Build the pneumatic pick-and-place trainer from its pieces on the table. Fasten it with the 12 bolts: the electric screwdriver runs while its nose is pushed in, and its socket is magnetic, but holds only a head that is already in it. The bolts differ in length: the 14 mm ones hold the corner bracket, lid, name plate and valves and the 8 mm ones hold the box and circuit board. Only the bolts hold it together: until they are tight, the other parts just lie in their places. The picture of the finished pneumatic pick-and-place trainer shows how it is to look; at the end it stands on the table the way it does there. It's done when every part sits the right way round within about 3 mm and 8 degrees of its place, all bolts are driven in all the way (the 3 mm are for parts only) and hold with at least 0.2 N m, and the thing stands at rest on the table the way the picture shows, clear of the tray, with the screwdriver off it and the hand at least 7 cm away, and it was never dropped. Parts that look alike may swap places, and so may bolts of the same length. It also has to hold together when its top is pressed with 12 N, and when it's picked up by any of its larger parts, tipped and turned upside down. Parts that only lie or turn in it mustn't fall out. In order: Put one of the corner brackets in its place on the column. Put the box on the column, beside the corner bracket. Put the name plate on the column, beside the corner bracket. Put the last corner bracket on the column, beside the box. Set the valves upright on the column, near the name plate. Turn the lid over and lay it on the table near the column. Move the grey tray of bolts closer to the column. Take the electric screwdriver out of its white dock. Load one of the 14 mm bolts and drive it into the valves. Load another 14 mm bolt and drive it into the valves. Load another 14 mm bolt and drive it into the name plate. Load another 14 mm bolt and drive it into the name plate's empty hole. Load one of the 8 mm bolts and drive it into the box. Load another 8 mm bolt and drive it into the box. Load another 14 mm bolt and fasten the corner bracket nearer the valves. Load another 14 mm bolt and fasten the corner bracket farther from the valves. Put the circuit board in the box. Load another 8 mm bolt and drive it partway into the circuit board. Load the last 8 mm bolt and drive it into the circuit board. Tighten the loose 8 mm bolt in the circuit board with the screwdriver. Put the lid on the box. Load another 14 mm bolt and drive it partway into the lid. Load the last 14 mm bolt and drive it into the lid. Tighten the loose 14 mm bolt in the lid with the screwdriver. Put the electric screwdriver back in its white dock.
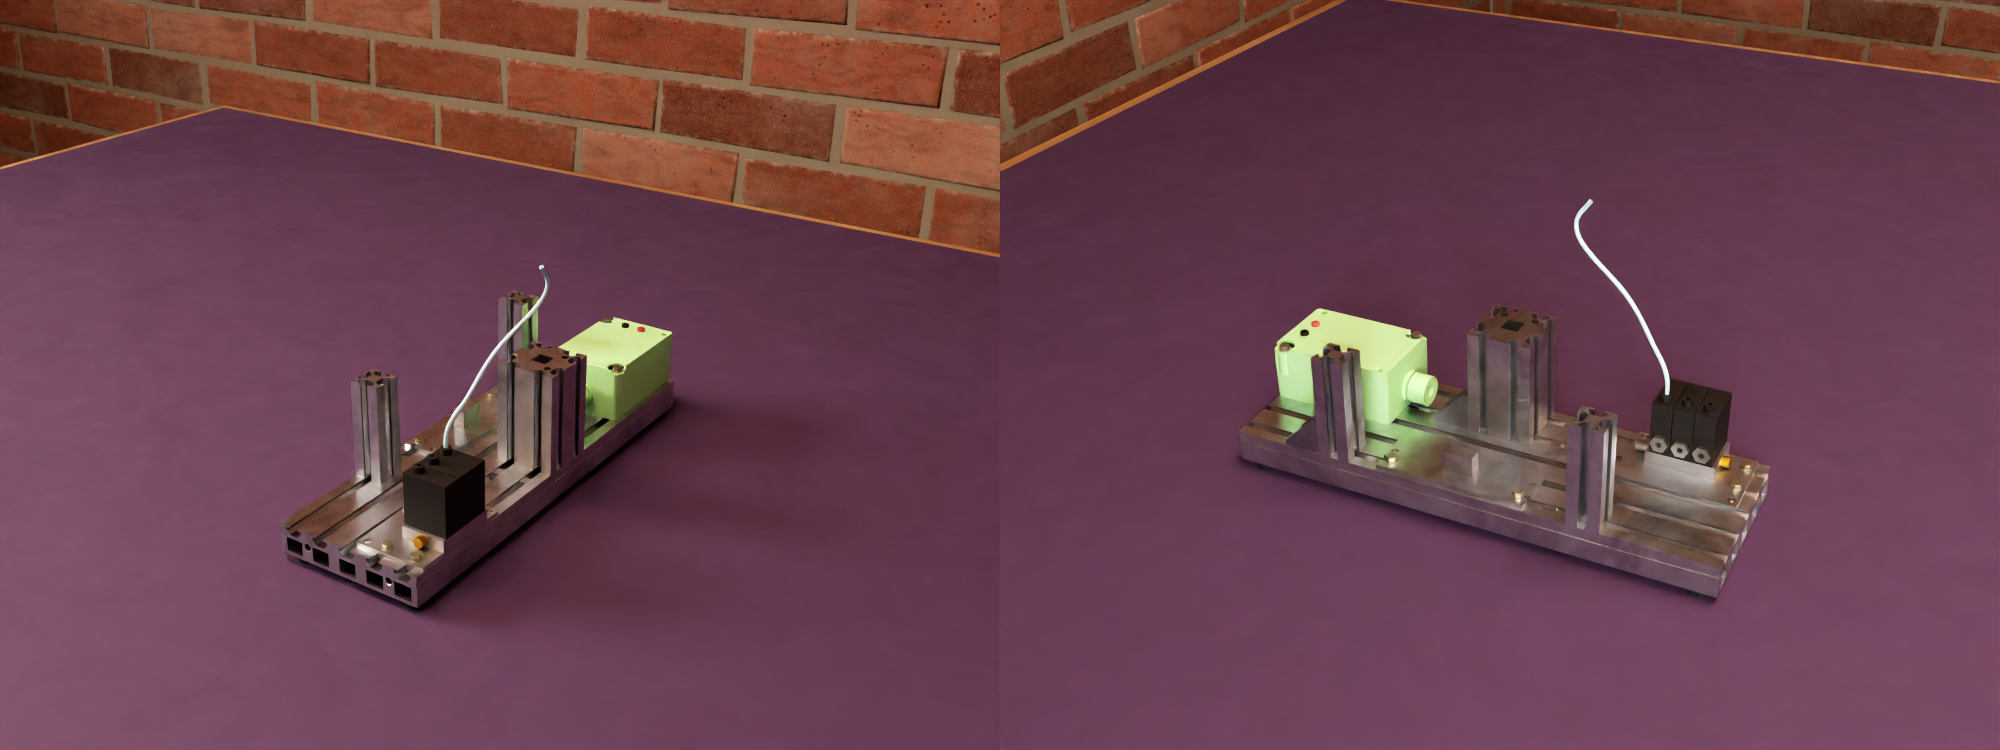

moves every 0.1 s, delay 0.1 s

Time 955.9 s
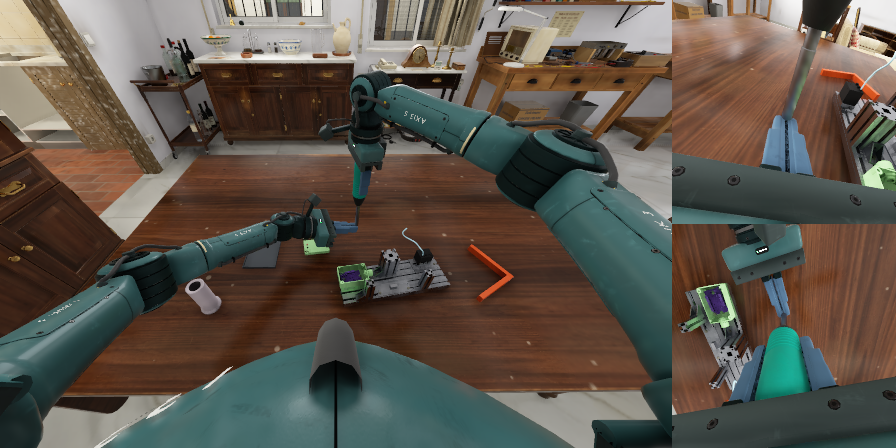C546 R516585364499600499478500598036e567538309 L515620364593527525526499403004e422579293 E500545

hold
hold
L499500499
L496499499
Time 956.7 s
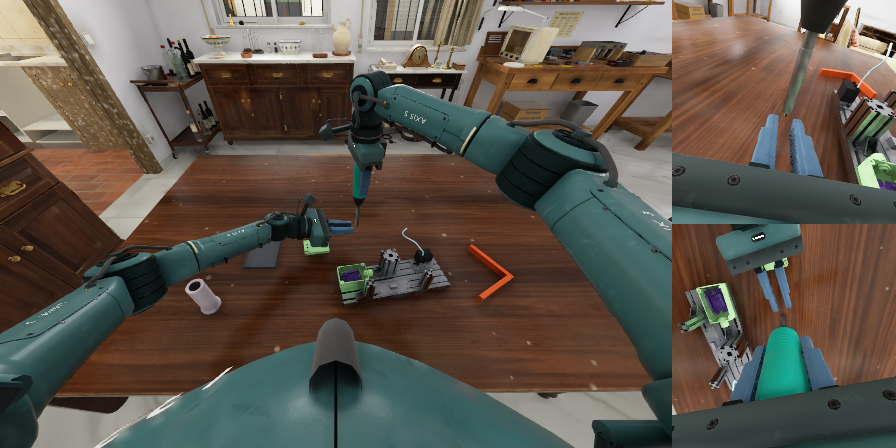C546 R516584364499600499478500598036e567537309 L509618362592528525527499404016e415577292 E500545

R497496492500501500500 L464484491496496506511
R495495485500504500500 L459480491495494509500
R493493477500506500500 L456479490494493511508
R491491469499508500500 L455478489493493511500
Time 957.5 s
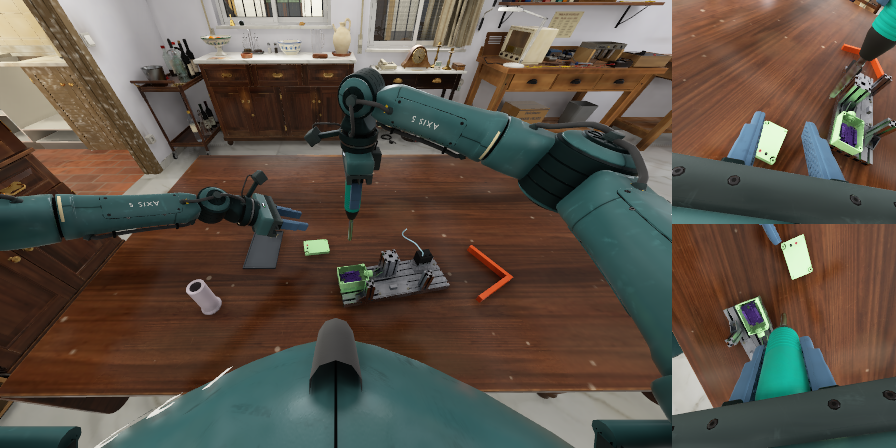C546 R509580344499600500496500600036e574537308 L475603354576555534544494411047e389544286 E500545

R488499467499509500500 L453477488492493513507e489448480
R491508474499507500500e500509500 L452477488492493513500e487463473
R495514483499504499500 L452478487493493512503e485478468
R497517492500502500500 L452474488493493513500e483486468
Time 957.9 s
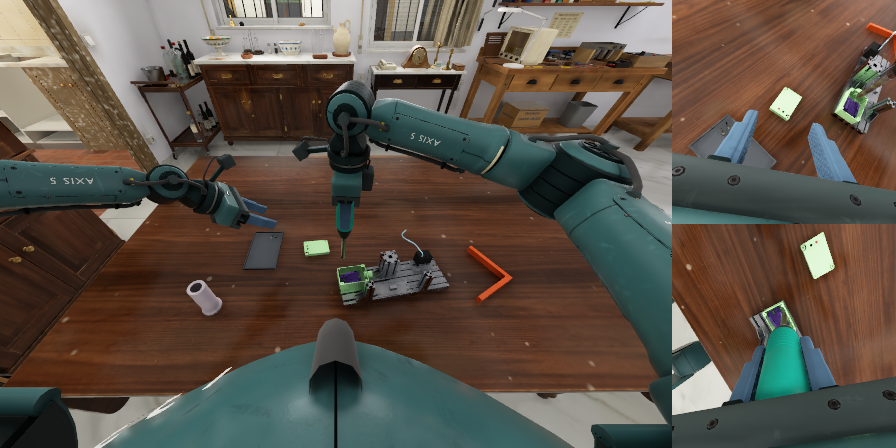C546 R505582331500600499509501600036e575539307 L453592348559572535556494418060e381520274 E500545

R499520496500501500500 L452476488492493513500e482497470
R500518500 L451476489492492513500e484505472
R500513501 L454478489493492513500e486510476
R500507500 L458479490494493512500e489511481
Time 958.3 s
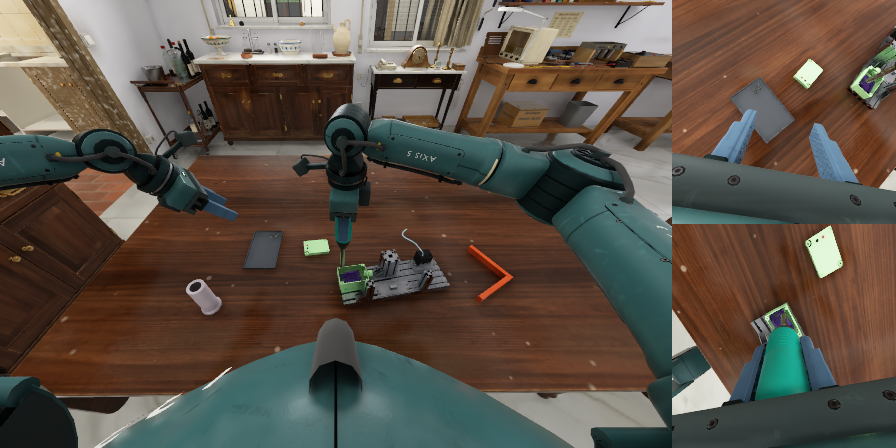C546 R505590330500600499509501600036e576543307 L434582343542585533566496425060e373522261 E500545

R500502500 L465483492495495510500
L475489494496497507500e496505492
L485492497497498504500
hold
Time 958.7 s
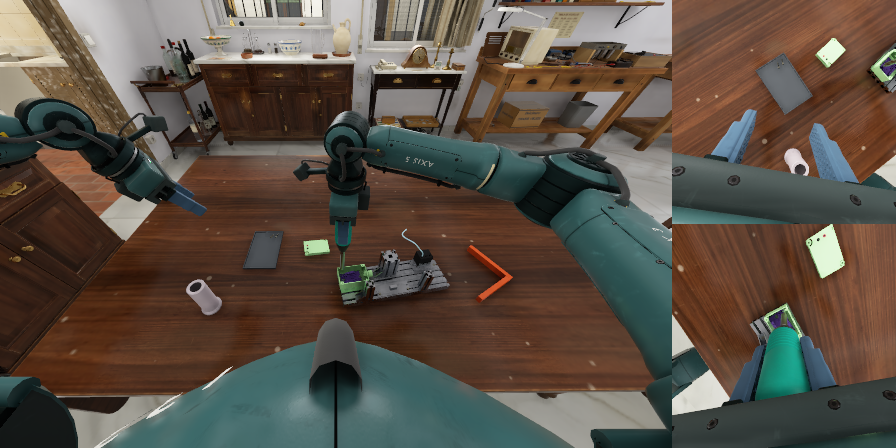C546 R505591330500600499509501600036e576544307 L423577340531590530571499429060e371525257 E500545

L498499500
hold
hold
hold
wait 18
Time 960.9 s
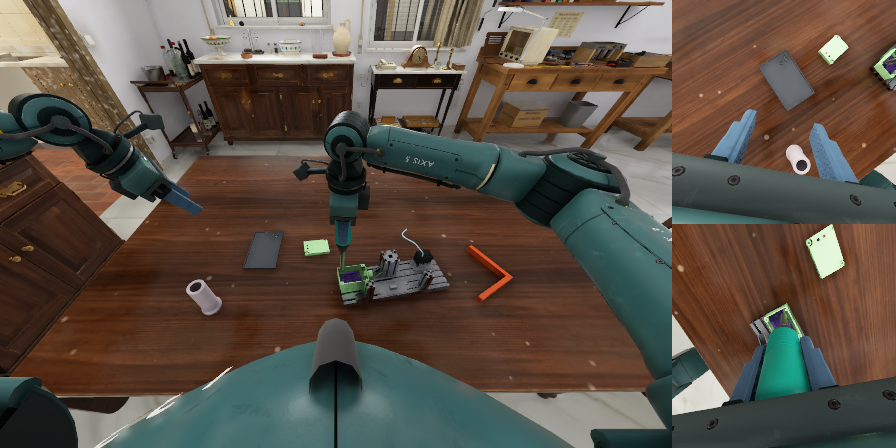C546 R505591330500600499509501600036e576544307 L422577340531590529571499429060e371524257 E500545

hold
hold
hold
hold
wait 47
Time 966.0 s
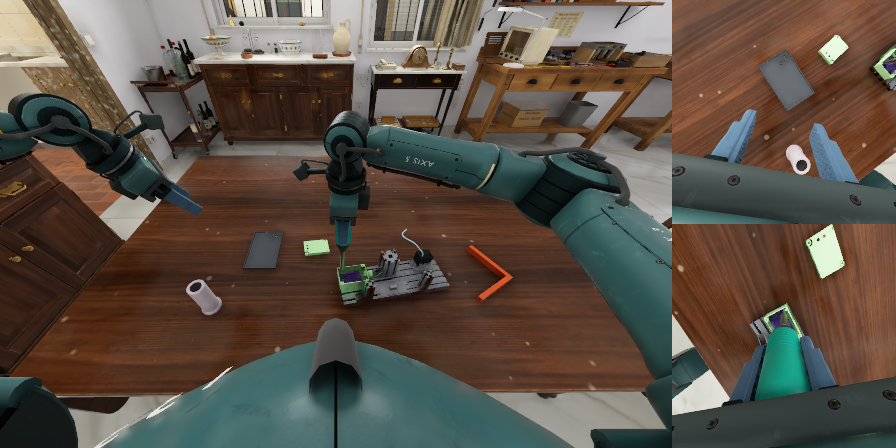C546 R505591330500600499509501600036e576544307 L422577340531590529571499429060e371524257 E500545

hold
hold
hold
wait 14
R500499500
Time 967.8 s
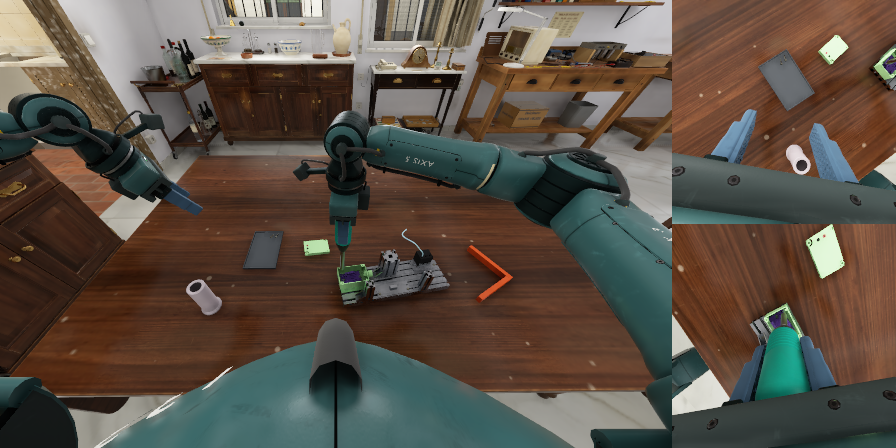C546 R505591330500600499509501600036e576544307 L422577340531590529571499429060e371524257 E500545

R500501499
R500502499
R499504498
R499504498
R499504498
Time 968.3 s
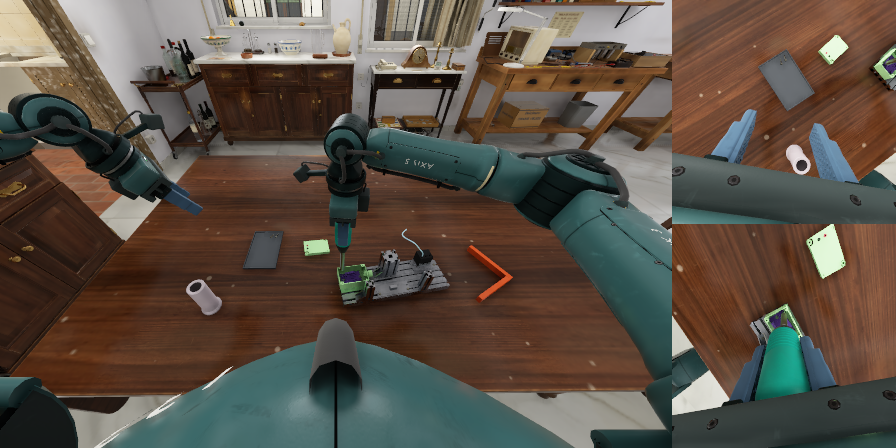C546 R504593330500600499509501600036e576545307 L422577340531590529571499429060e371524257 E500545

R499503498
R499503498
R499502499
R500501500
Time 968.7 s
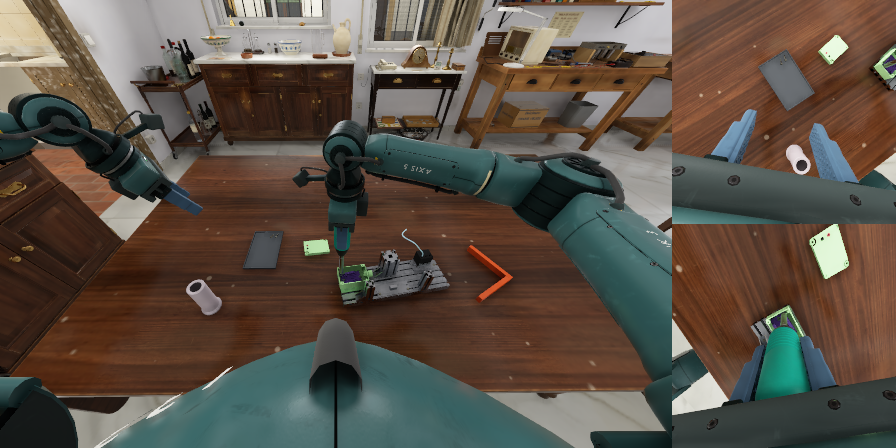C546 R504595329500600499509501600036e576546307 L422577340531590529571499429060e371524257 E500545

R500501500
hold
R500500500
R500500500
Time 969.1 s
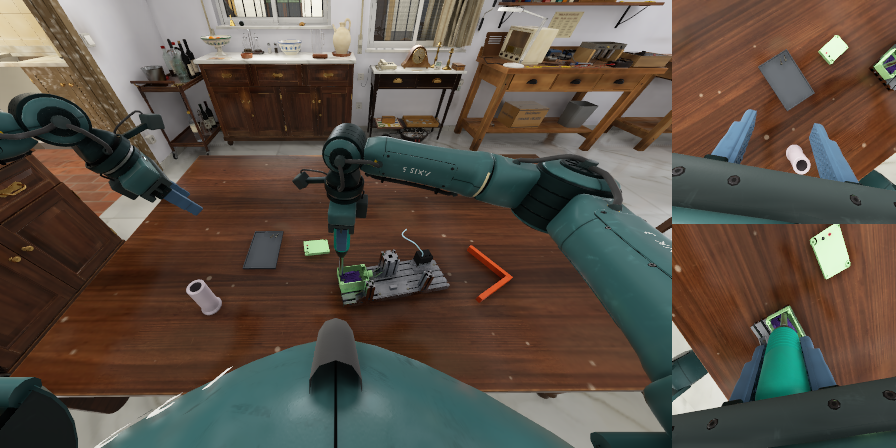C546 R504595329500600499509501600036e576546307 L422577340531590529571499429060e371524257 E500545

hold
R500500500
R500500500
R500500500
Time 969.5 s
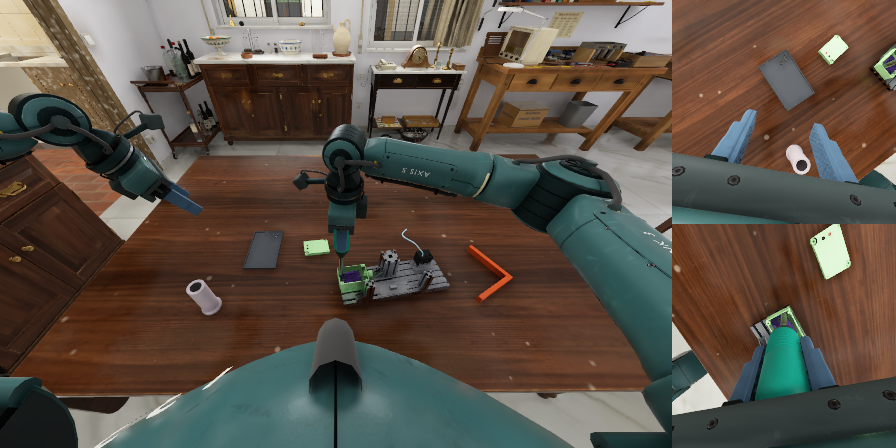C546 R504596329500600499509501600036e576546307 L422577340531590529571499429060e371524257 E500545

R500500500
R500501500
R500501500
R500499500
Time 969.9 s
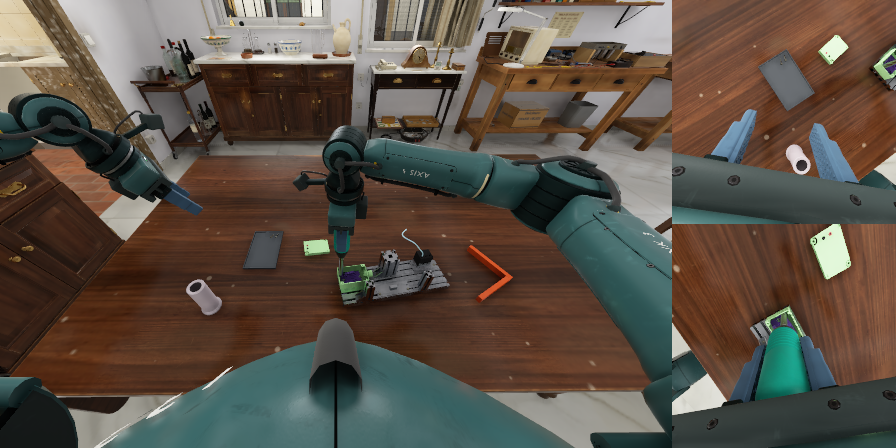C546 R504596329500600499509501600036e576547307 L422577340531590529571499429060e371524257 E500545

hold
hold
hold
hold
hold
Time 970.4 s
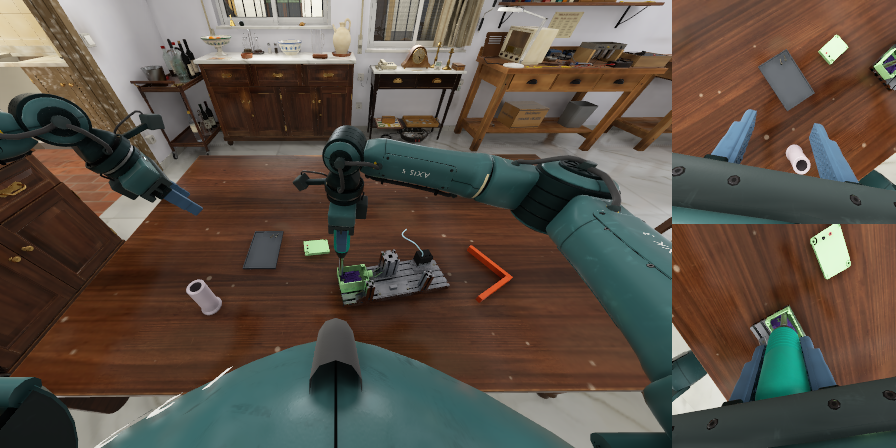C546 R504596329500600499509501600036e576547307 L422577340531590529571499429060e371524257 E500545

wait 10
R500498501
hold
R501498502
hold
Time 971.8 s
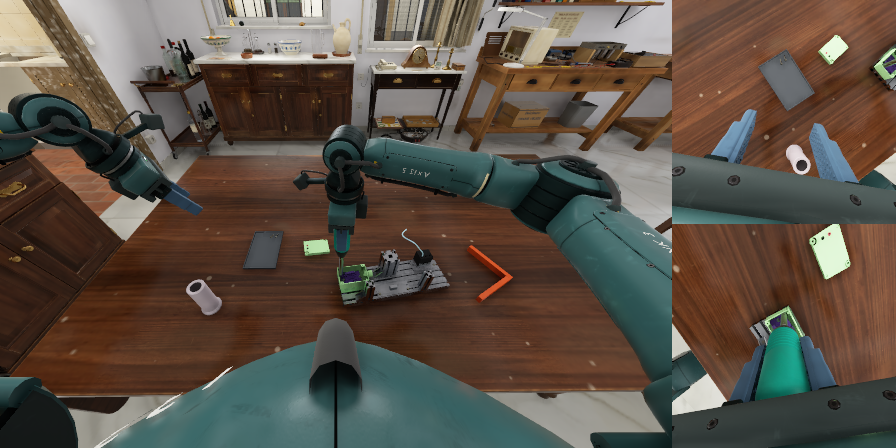C546 R504596330500600499509501600036e576546307 L422577340531590529571499429060e371524257 E500545

R501499502
hold
hold
hold
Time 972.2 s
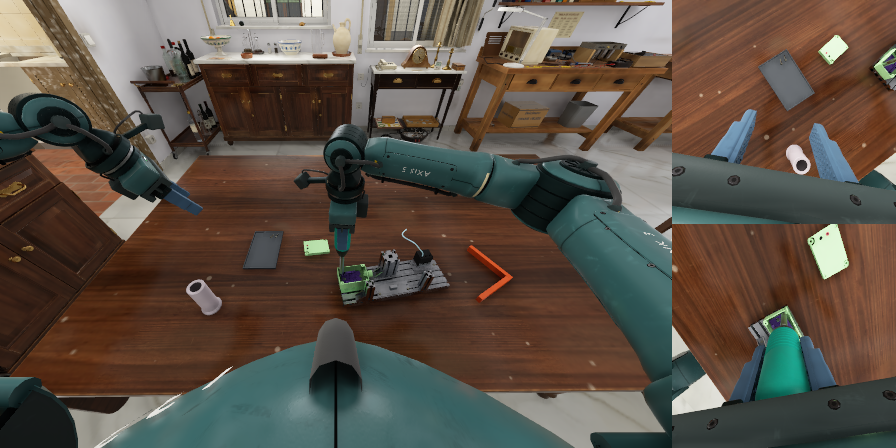C546 R504596330500600499509501600036e576546307 L422577340531590529571499429060e371524257 E500545

R500499500
R500500500
R500501500
R500502500
R500502500
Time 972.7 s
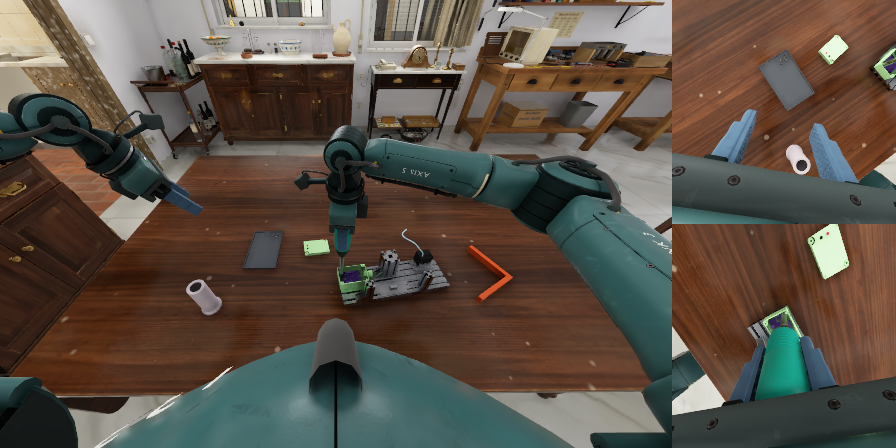C546 R504597330500600499509501600036e576547307 L422577340531590529571499429060e371524257 E500545

hold
R500499500
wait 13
R500502500
R500505500
R500507500
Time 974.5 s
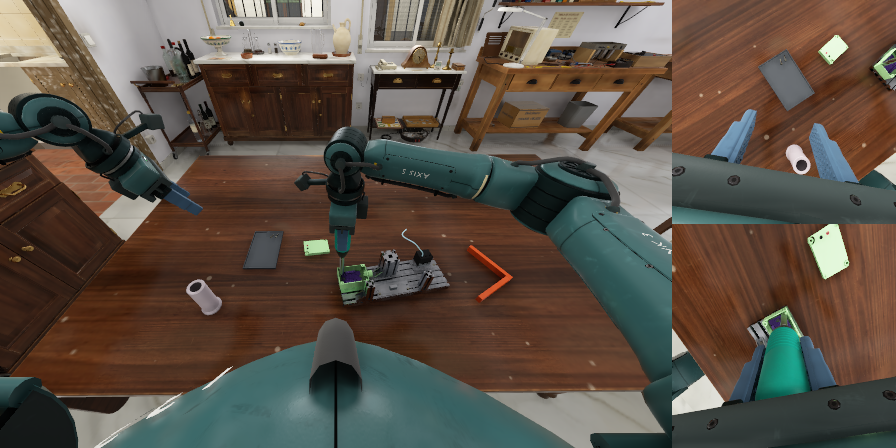C546 R504598331500600499509501600036e576547307 L422577340531590530571499429060e371524257 E500545

hold
R500505500
R501505499
R501506499
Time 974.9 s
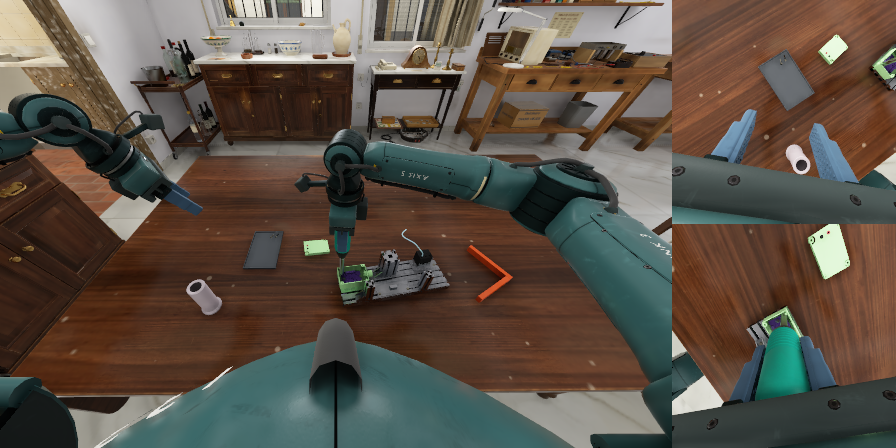C546 R504598331500600499509501600036e576548307 L422577340531590530571499429060e371524257 E500545

R501506500
hold
R500506501
R500506500
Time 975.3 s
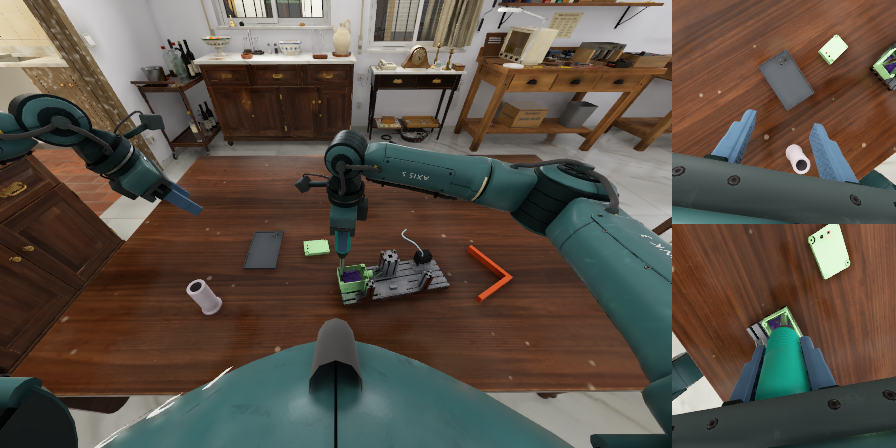C546 R504598331500600499509501600036e576548307 L422577340531590530571499429060e371524257 E500545

hold
R500506499
hold
R500507500
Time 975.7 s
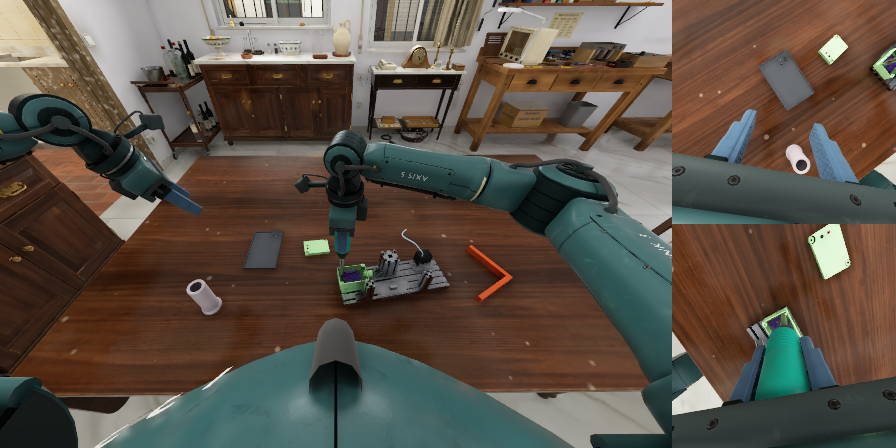C546 R504598331500600500509500600036e576548307 L422577340531590530571499429060e371524257 E500545

hold
hold
R501506500
hold
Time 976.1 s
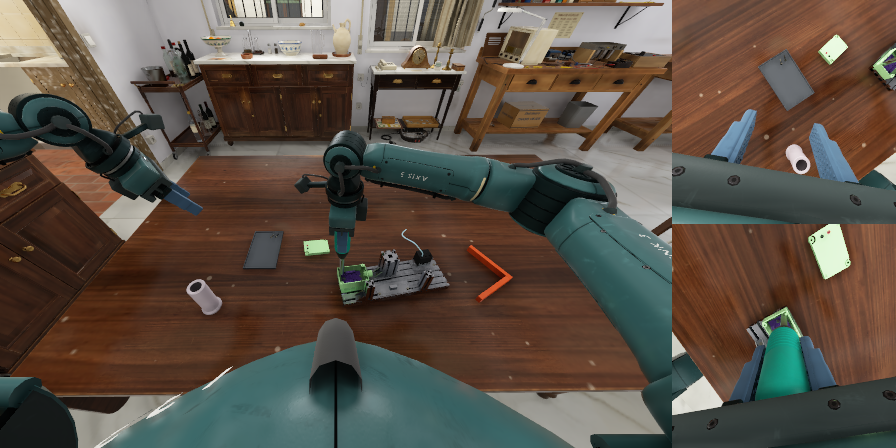C546 R504599331500600499509501600036e575548307 L422577340531590530571499429060e371524257 E500545

hold
R500506500
R500507500
hold
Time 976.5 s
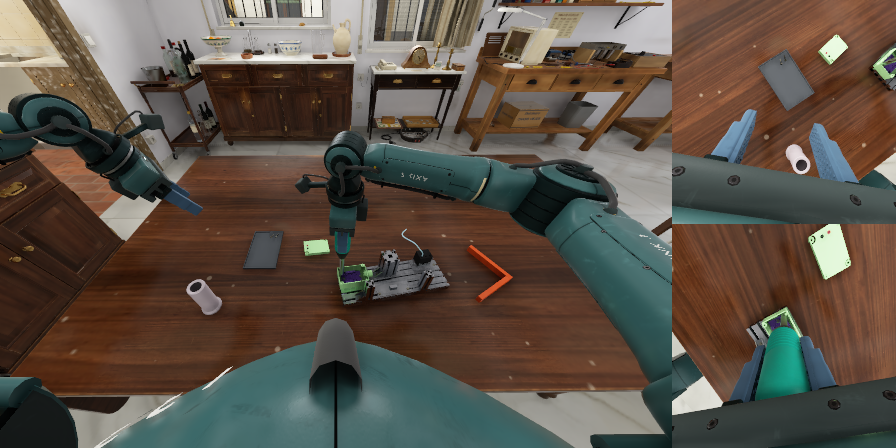C546 R504599331500600499509501600036e576548307 L422577340531590530571499429060e371524257 E500545

hold
hold
hold
hold
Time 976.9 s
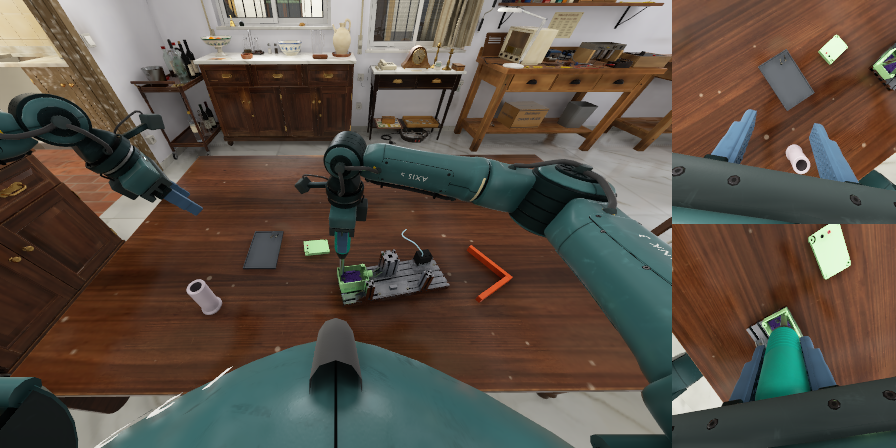C546 R504599331500600499509501600036e576548307 L422577340531590530571499429060e371524257 E500545

hold
hold
hold
R501507500
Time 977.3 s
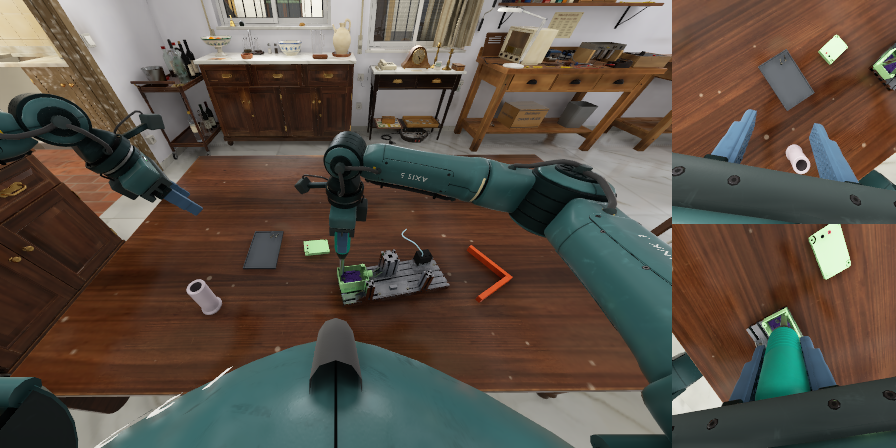C546 R504599331500600499508501600036e576548307 L422577340531590530571499429060e371524257 E500545

R501506500
hold
hold
hold
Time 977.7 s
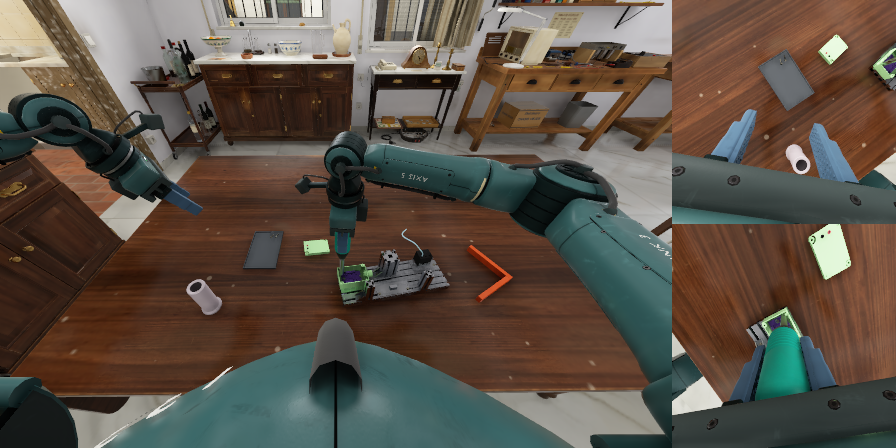C546 R504599331500600499509501600036e576548307 L422577340531590530571499429060e371524257 E500545

hold
hold
hold
hold
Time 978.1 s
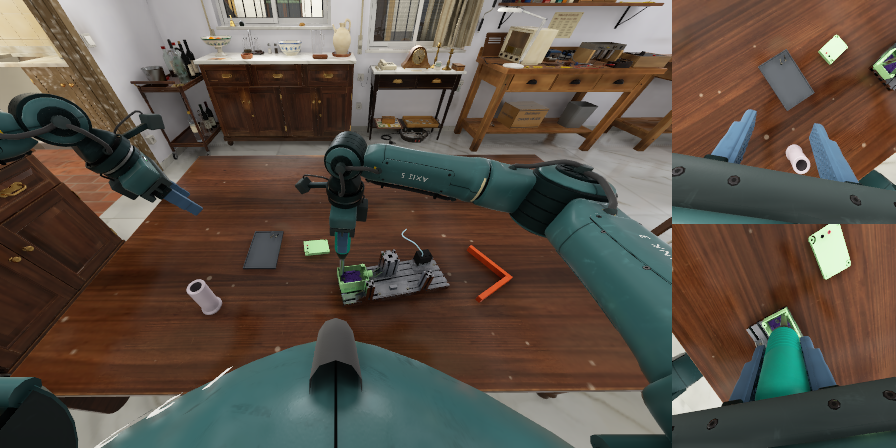C546 R504599331500600499509501600036e576548307 L422577340531590530571499429060e371524257 E500545

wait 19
R500505500
R500504500
R500500499
R500496499
R501490500
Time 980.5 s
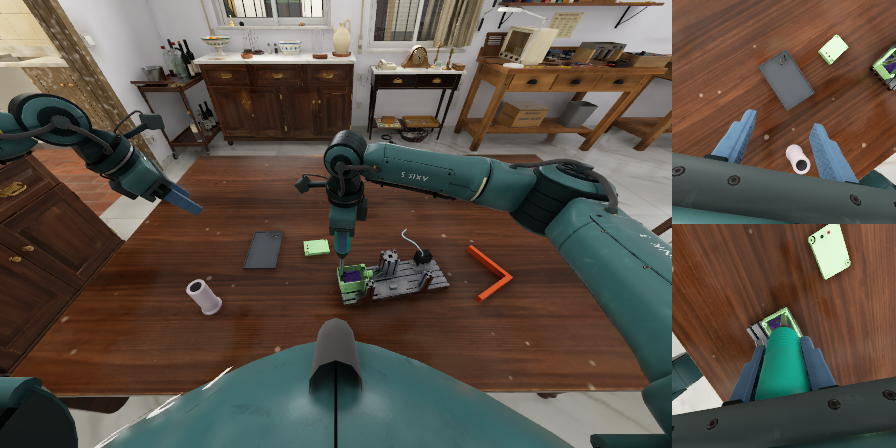C546 R504598331500600500509500600036e576547307 L422577340531590529571499429060e371524257 E500545

R501484500
R504475498
R508476496
R517482493
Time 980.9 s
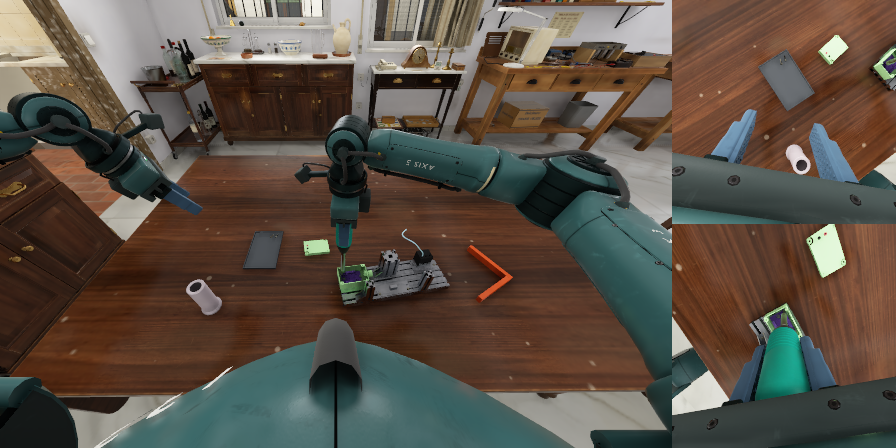C546 R506590330500600499509501600036e578544307 L423577340531590529571499429060e371524257 E500545

R525489490
R527498488
R523505490
R514509493
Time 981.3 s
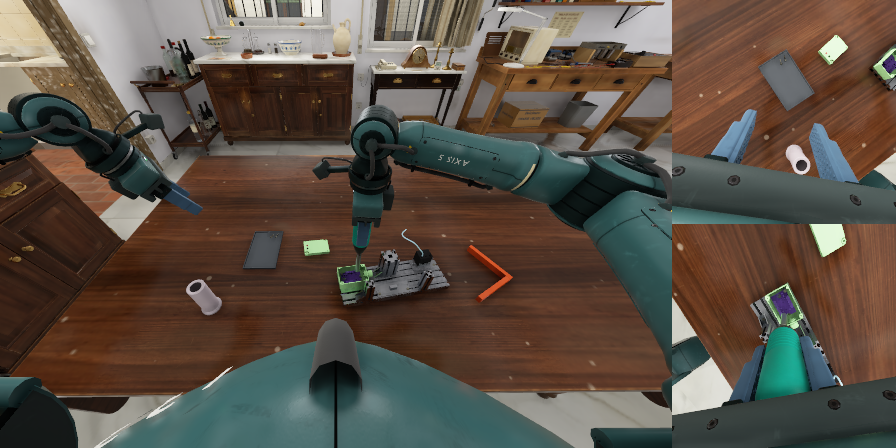C546 R516589326499600500509500600036e588543303 L422577340531590529571499429060e371524257 E500545

R506508497
hold
hold
R500499500
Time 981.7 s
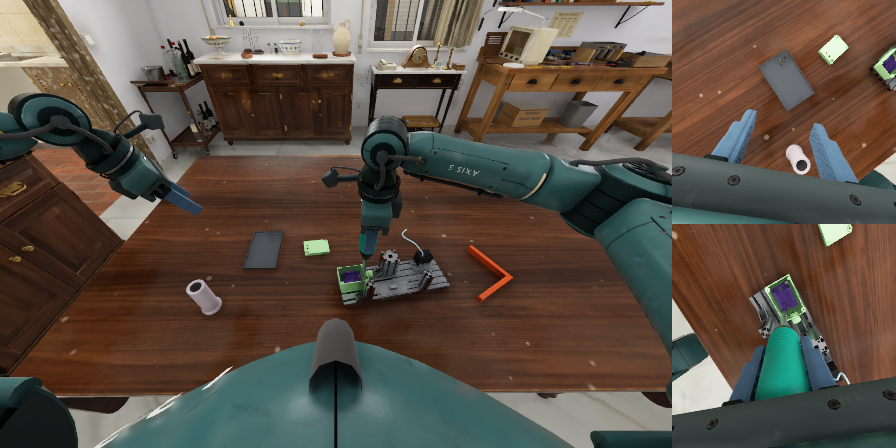C546 R518591325500600499509501600036e589545302 L422577340531590529571499429060e371524257 E500545

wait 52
R500500500
R500502500
R499505500
R499508500
R499509500
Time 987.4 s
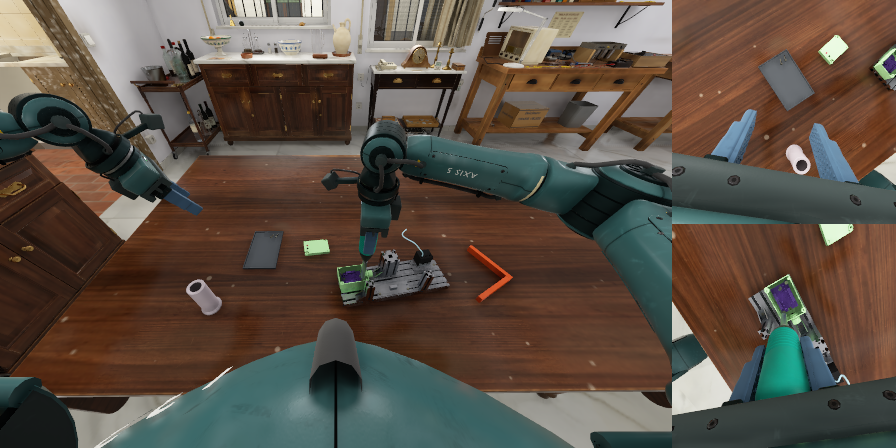C546 R518594325500600499509501600036e589546302 L422577340531590529571499429060e371524257 E500545

R500507500
R500504500
R500502500
R500501500
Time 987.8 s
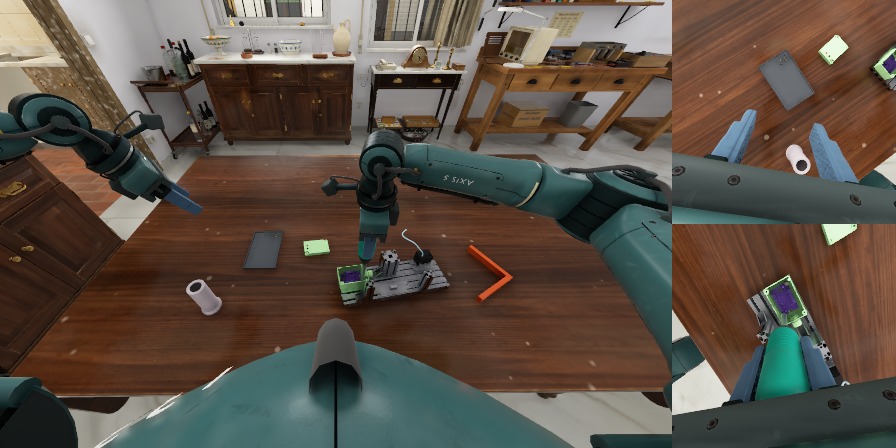C546 R518596325500600499509501600036e589547302 L422577340531590529571499429060e371524257 E500545

hold
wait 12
R500500500
hold
R500500499
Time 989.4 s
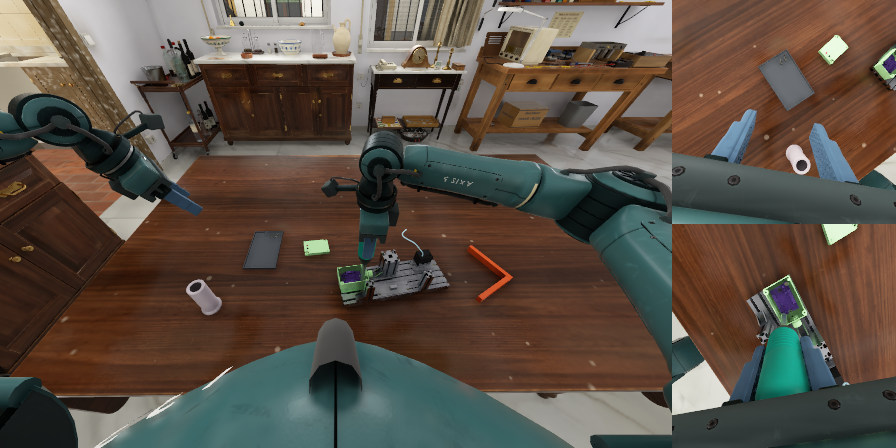C546 R518597325500600499509501600036e589547302 L422577340531590529571499429060e371524257 E500545

R500500499
R500501500
hold
R500500500
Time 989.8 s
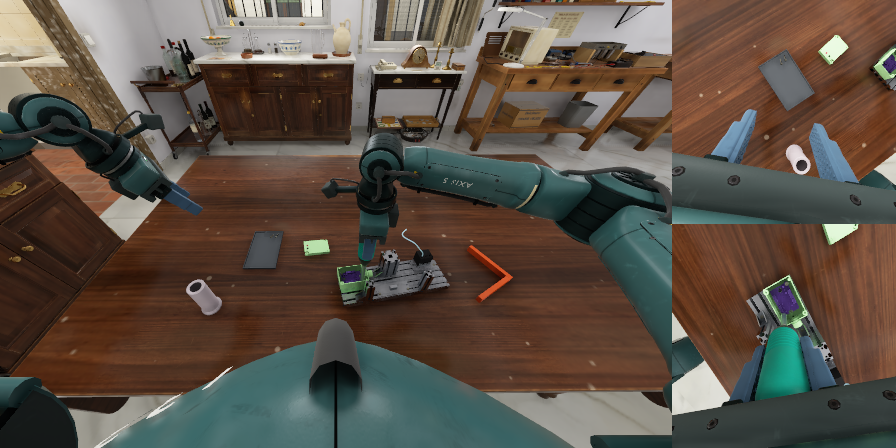C546 R518597325500600499509501600036e589548302 L422577340531590529571499429060e371524257 E500545

hold
R500500500
R500501500
hold
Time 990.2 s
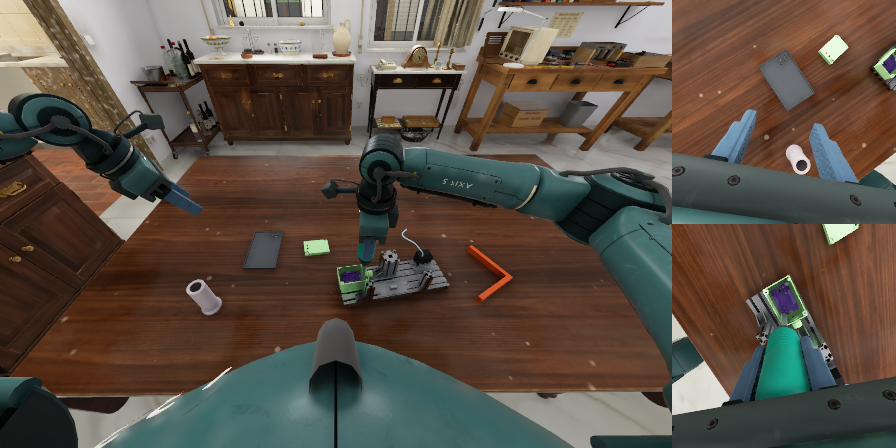C546 R518598325500600499509501600036e589548302 L422577340531590529571499429060e371524257 E500545

hold
hold
hold
R500502500
